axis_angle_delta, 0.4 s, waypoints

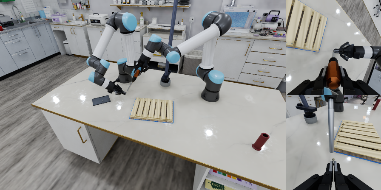R 374 -262 84, -38 68 -63, 87 50 0, 2. L 304 -151 264, 26 -42 -87, 44 -75 49, 29. Camera 1223 291 805, -73 -32 -60, -39 92 -3

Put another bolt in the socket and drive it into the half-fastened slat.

right position: 0.0 0.0 0.0; gripper: 0.1
left position: 0.1 -0.3 -0.1; rotation: -0.92 -0.40 -0.04 0.5; gripper: 1.0
